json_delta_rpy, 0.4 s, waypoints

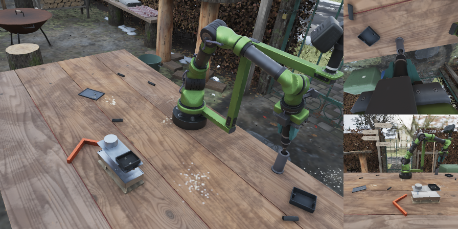R -33 448 211, -34 0 -94, 0 -100 0, 33. Camera 760 763 756, -53 -63 -56, -79 60 7

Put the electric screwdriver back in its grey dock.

{"arm": {"position": {"x": -11.4, "y": -0.6, "z": -16.6}, "rotation": {"roll": 0.1, "pitch": -4.0, "yaw": 0.0}, "grip": 0.24}}
